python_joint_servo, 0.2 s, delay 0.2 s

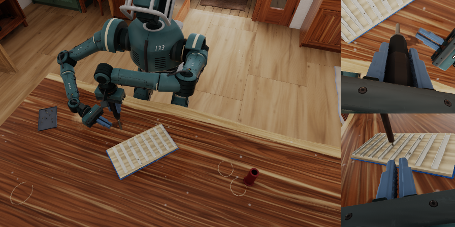R joints 35 59 -58 104 -32 40 -94, 429 -108 81, 17 97 -17, 99 -17 1, 5. L joints 107 7 -86 81 -74 98 81, 437 -37 246, 0 0 -100, 8 -100 0, 28. Torso joints 301. Base. Camera 978 408 1072, -57 -20 -80, -32 95 -1
right.servo_j([0.609, 1.030, -1.009, 1.817, -0.561, 0.691, -1.647])
right.gripper.move(0.005)
left.servo_j([1.864, 0.118, -1.503, 1.419, -1.296, 1.715, 1.412])
left.gripper.move(0.028)
torso.move(0.301)
base.move(0.000, 0.000, 0.000)

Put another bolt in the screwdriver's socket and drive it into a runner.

right.gripper.move(0.008)
left.servo_j([1.789, 0.243, -1.473, 1.540, -1.357, 1.729, 0.734])
left.gripper.move(0.000)
